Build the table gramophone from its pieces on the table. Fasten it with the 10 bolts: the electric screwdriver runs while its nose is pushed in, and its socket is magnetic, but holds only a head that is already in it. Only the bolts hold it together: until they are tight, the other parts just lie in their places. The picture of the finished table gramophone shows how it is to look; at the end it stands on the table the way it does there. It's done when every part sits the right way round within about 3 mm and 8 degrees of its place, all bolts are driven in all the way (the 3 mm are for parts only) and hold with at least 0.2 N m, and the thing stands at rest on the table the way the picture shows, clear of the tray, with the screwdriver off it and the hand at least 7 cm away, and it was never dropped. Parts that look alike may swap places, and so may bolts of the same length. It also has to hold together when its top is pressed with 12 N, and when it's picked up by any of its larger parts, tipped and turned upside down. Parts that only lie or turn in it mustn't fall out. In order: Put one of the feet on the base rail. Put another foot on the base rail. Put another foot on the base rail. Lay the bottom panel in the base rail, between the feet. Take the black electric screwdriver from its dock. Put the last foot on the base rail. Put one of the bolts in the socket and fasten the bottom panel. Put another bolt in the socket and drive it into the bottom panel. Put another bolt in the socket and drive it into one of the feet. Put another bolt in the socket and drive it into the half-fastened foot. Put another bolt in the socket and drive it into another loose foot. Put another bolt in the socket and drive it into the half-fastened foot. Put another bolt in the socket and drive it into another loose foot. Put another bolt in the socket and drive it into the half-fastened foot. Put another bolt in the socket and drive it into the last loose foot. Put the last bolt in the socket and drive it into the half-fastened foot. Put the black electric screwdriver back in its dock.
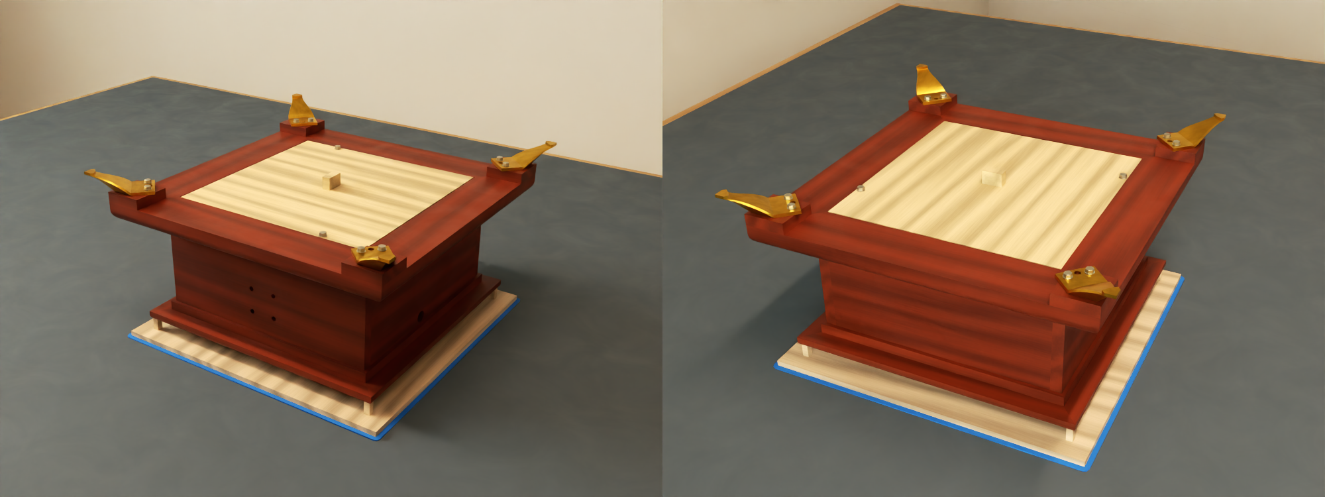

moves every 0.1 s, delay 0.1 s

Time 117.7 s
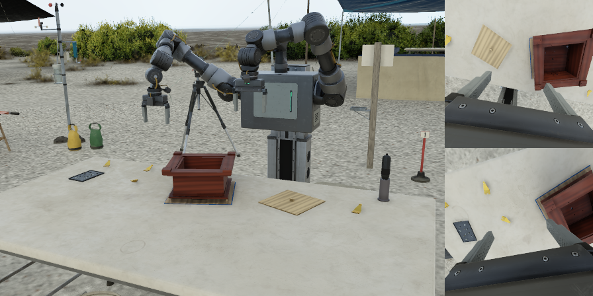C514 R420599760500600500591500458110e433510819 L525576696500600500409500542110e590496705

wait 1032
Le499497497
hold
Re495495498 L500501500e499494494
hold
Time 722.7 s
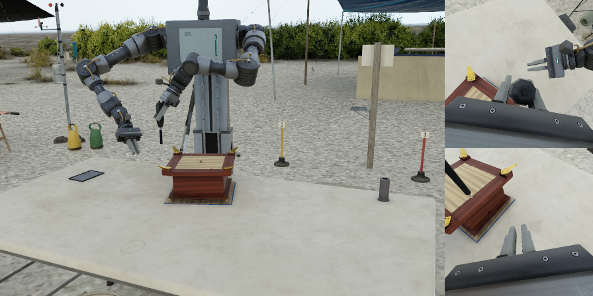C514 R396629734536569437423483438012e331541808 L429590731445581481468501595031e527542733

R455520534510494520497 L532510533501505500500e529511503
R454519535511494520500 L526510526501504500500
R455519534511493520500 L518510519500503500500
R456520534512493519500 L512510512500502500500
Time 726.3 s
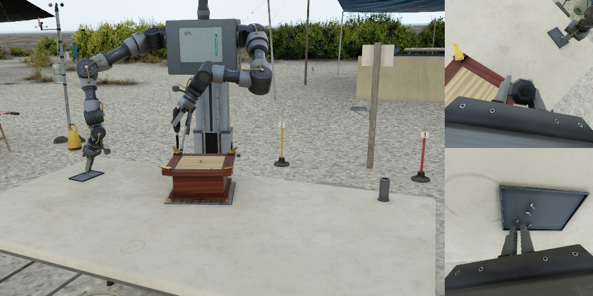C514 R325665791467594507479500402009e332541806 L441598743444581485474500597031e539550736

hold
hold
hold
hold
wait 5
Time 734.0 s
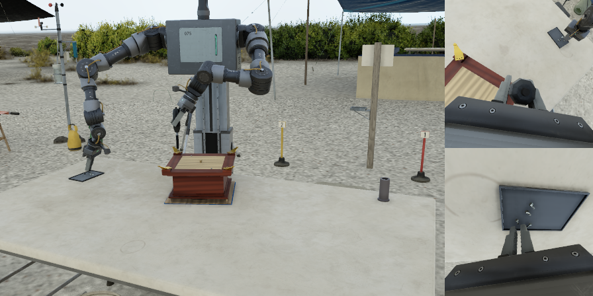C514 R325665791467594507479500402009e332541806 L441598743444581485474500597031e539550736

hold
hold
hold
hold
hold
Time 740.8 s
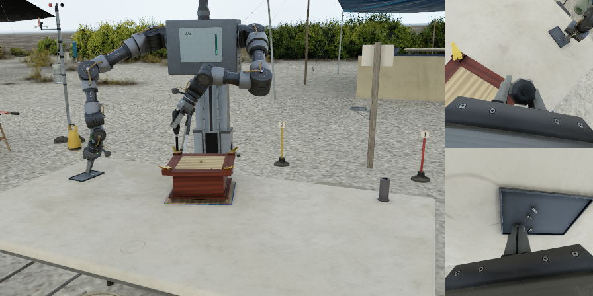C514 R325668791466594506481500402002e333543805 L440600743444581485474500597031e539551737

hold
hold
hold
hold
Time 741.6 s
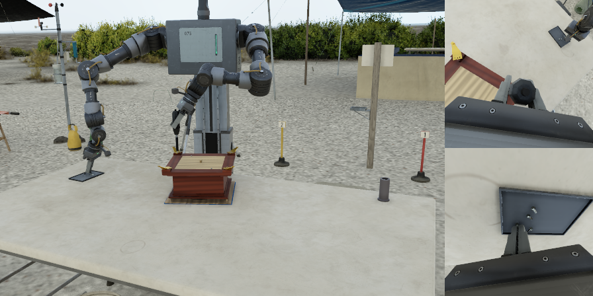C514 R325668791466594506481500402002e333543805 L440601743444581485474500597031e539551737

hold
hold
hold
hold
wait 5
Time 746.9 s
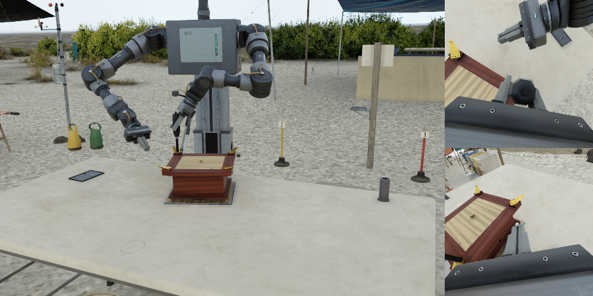C514 R415619716549549428418500443002e340550799 L440603743444581485474500597031e539553738

L500505500
hold
hold
L500506500
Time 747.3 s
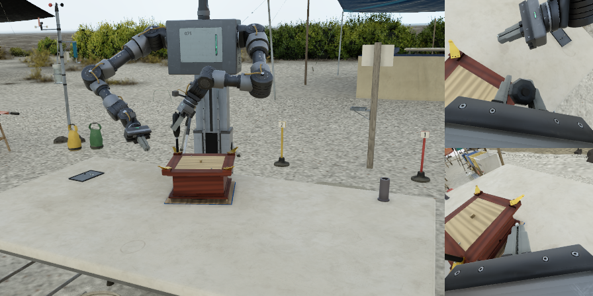C514 R415619716549549428418500443002e340550799 L440603743444581485474500597031e540554738

hold
hold
hold
L500505499
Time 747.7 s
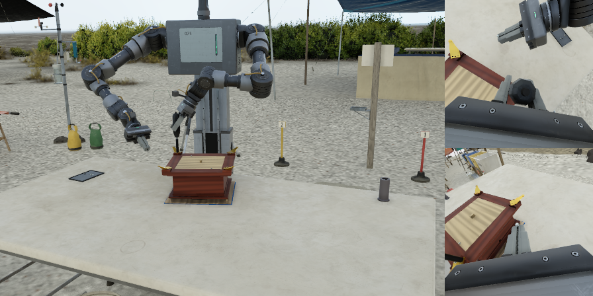C514 R415619716549549428418500443002e340550799 L440603743444581485474501597031e540554738

hold
hold
hold
hold
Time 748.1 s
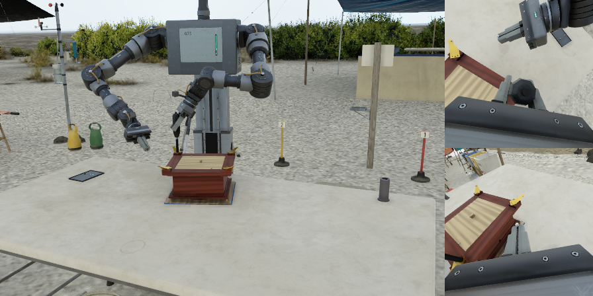C514 R415619716549549428418500443002e340550799 L440604743444581485473500596031e540554738

hold
hold
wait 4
L500502500
L500499500
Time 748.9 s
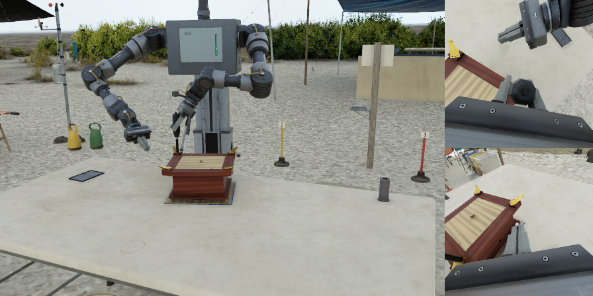C514 R415619716549549428418500443002e340550799 L440604743444581485474500597031e540554738

L500496500
L500494500
L500492500
L500489500
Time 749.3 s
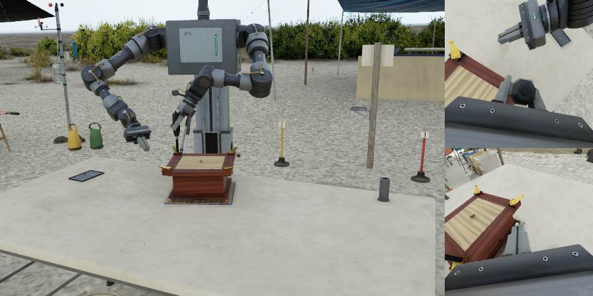C514 R415619716549550428418500443002e340550799 L440602743444581485474500597031e539552737

L500492501
L500495500
R500500500
hold
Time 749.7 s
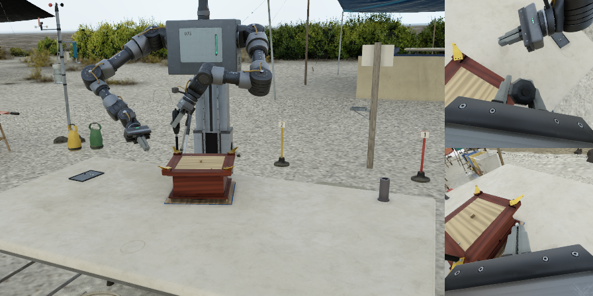C514 R415619716549549428418500443002e340550799 L440599743444581485474500597031e539551737

hold
hold
hold
L500499501
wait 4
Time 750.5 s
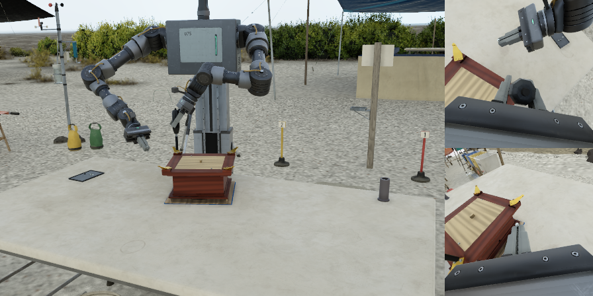C514 R415619716549550428418500443002e340550799 L440599743444581485474500597031e539551737

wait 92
L500498500
L498493497500499500500
L493488492500497499500
L484482482500493499500
L475479473500489499500
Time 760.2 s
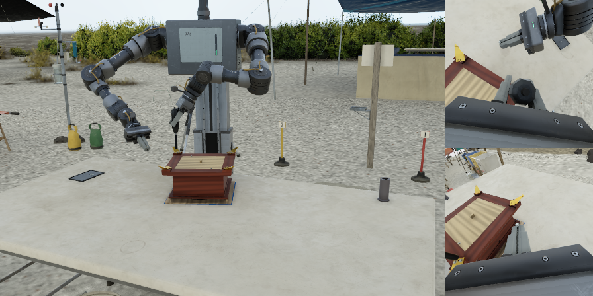C514 R415619716549550428418500443002e340550799 L438596741444581483472500596031e534547735

L467479466500486499500e461475492
L463480463500484500500
L464480462500483500500
L467480463500483500500
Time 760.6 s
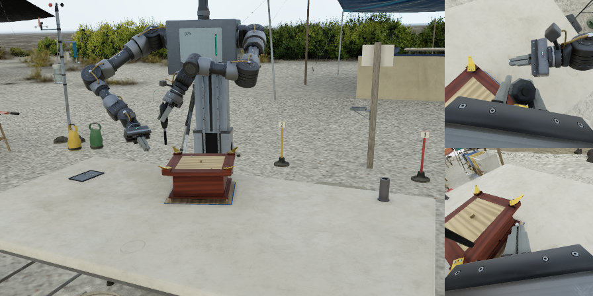C514 R415619716549550428417500443002e340550799 L425589727449582473454500589031e518538733

L472482467499484501500
L476487471499487501500
L483494480499491501500
L490499487499494500500
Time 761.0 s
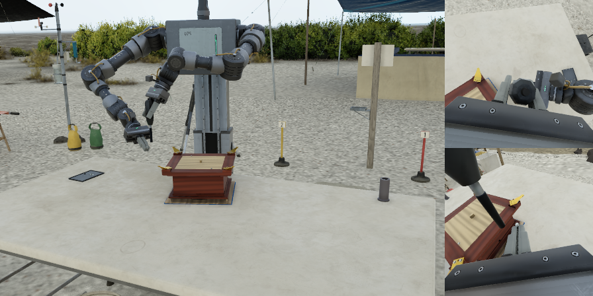C514 R415619716549550428418500443002e340550799 L414583715455582464437500578031e505532735

L496502494
L499503498
hold
hold
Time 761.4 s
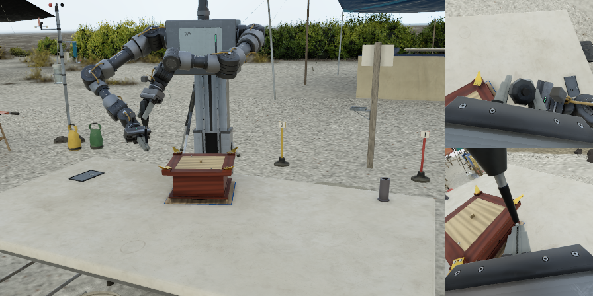C514 R415619716549550428418500443002e340550799 L411584712456581462434501576031e504532736

hold
hold
R500499501
hold
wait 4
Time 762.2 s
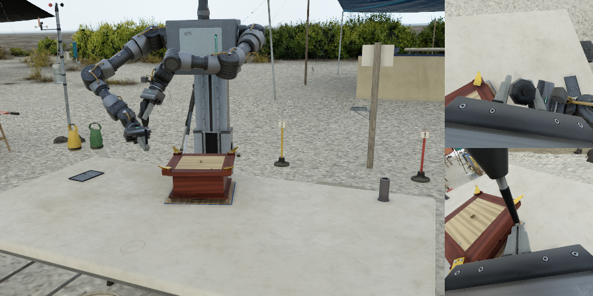C514 R415619716549550428418500443002e340550799 L412584712456581462435501576031e504532736

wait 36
L501500501
L501501501500500501500
L501503501
L502503501
L502503501
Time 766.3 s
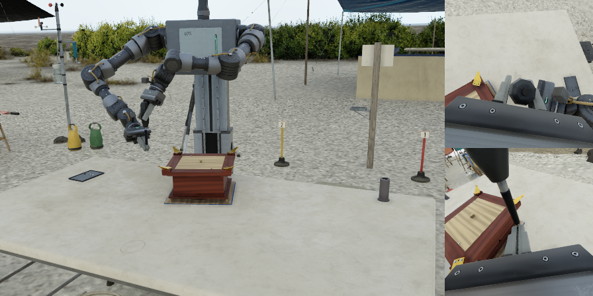C514 R415619716549550428418500443002e340550799 L412586712456581462435500576031e505533736

L501502501
L500502500
L500501499
L500500499500499500500
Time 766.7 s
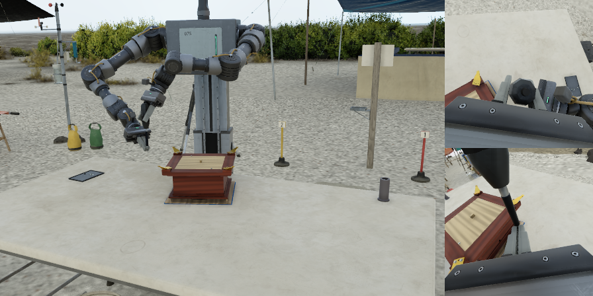C514 R415619716549550428417500443002e340550799 L412587712456581462435500576031e505534736

L502500499499496500500
L502500500499494500500
L502499501499493500500
L500499501
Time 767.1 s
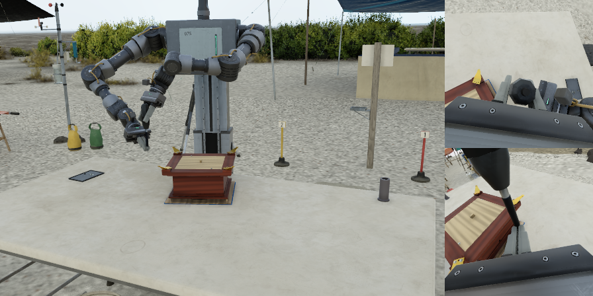C514 R415619716549550428418500443002e340550799 L412587712458581459430500571031e504535737

L499499501499501500500
R500500500 L498500501500508500500e506496496
L499499501500514500500
L500499501500515500500
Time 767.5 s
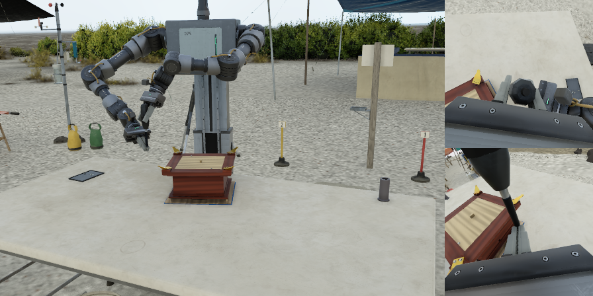C514 R415619716549549428417500444002e340550799 L412587712455581462436501577031e505534736

hold
L501500501500500500500
L501500500499492500500
L500500500499489500500
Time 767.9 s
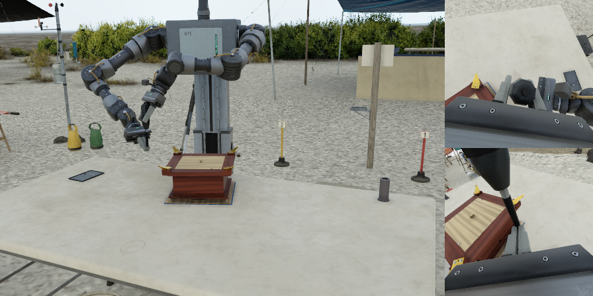C514 R415619716549550428418500443002e340550799 L412587712454581464438500579031e506534735

hold
hold
hold
hold
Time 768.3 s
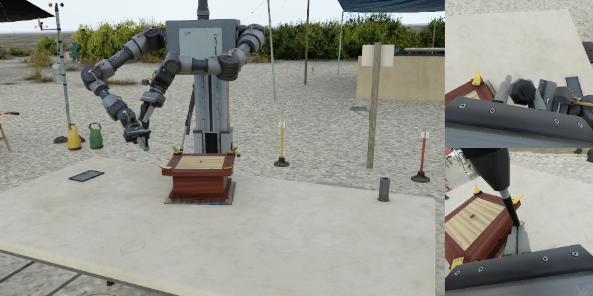C514 R415619716549550428418500443002e340550799 L412587712457581461434501575031e504534736

hold
hold
hold
hold
